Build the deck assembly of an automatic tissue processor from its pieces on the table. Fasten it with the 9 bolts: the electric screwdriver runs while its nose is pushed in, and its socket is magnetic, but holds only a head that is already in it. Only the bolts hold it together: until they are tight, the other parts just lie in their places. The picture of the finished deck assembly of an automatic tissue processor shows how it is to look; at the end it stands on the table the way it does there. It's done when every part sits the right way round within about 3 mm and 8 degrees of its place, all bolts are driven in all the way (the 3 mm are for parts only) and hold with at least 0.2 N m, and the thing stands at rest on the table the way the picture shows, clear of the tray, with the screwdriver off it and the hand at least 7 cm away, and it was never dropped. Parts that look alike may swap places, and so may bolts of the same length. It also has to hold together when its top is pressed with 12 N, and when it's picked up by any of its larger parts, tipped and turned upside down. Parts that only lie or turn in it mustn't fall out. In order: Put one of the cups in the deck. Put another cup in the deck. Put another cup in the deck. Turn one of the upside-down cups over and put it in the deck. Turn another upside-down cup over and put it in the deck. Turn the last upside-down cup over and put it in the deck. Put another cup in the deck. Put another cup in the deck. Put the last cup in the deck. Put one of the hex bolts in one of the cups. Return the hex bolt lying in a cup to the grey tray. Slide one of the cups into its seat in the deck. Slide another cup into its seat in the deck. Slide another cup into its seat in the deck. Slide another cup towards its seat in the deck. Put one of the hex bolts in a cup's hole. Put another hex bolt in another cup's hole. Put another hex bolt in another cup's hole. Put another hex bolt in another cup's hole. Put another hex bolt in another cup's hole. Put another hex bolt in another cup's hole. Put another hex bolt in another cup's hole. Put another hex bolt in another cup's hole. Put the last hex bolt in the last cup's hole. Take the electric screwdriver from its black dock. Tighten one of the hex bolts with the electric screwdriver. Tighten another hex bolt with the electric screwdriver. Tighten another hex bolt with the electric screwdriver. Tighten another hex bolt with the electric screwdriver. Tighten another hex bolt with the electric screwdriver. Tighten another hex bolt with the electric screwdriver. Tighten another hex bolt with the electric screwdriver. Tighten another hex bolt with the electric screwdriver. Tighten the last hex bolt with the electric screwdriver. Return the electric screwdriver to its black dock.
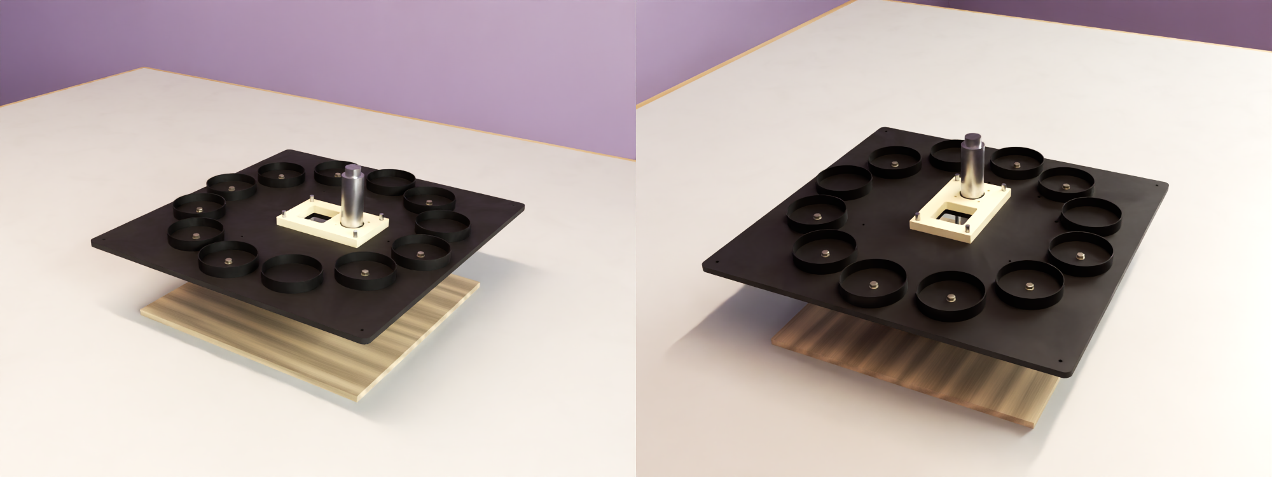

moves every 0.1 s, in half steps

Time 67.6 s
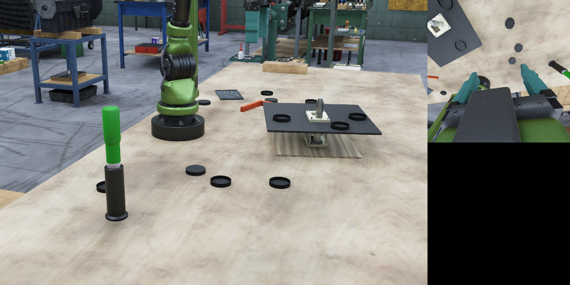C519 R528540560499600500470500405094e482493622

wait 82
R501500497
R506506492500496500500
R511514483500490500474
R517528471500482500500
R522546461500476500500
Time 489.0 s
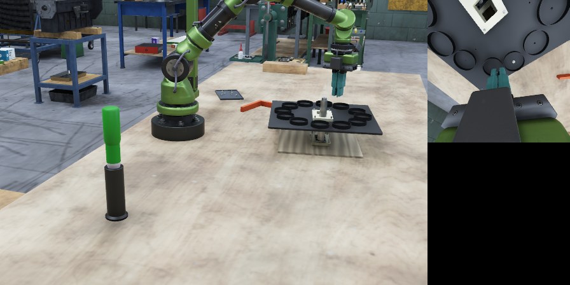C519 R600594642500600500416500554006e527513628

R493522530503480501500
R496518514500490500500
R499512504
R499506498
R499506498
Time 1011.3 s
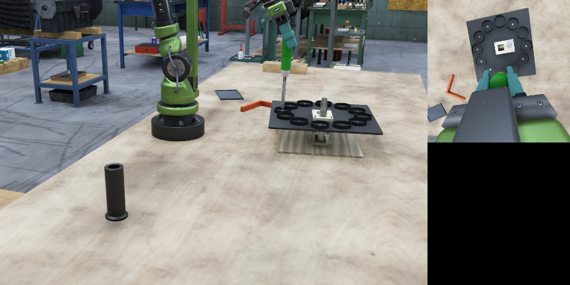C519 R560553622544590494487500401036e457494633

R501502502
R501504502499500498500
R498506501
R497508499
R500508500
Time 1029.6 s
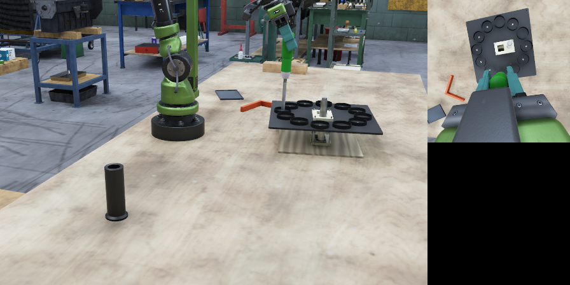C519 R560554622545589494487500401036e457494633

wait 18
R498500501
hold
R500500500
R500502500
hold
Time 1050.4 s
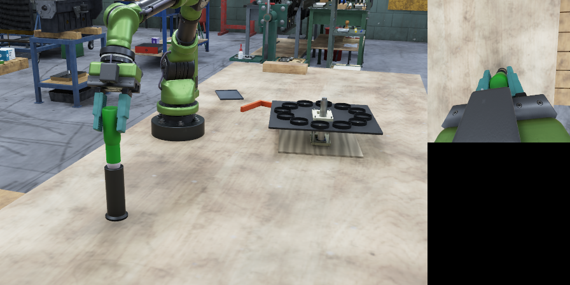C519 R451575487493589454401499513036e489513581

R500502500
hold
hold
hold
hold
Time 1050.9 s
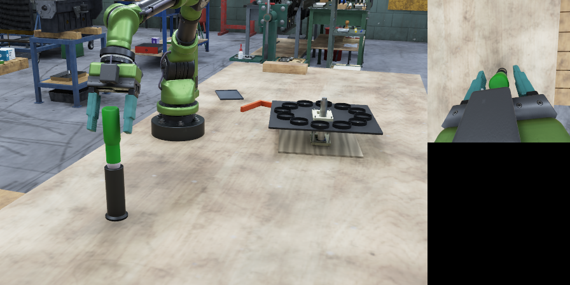C519 R451576487493589454401499513062e489513581

hold
R501492504
R501482510
R503466516
R503454522
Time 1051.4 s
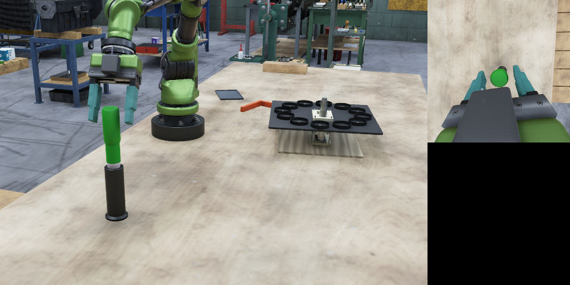C519 R451570489493589454401499513062e489511584

R503446528
R504442530
R503448527
R503462520
R503474514
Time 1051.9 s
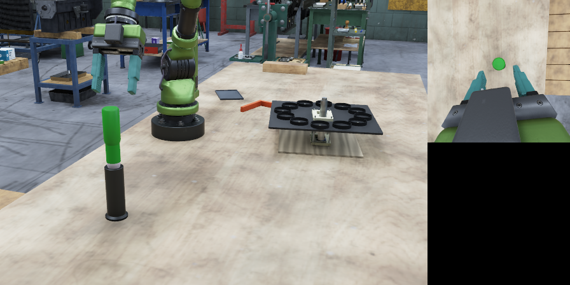C519 R452557496493589454401499513062e489505592

R501484508
R501492504
R501498502
hold
hold
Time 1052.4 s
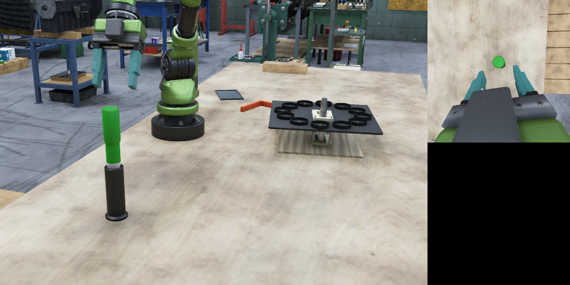C519 R452556497493589454401499513062e489504594

hold
hold
hold
hold
hold
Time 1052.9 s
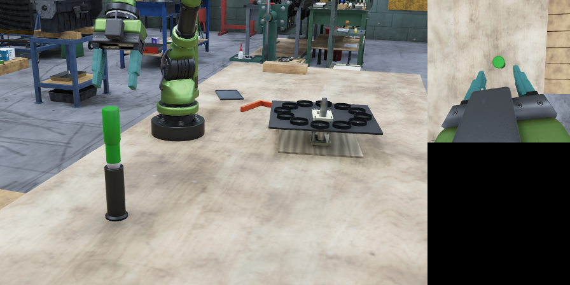C519 R452556497493589454401499513062e489504594

done
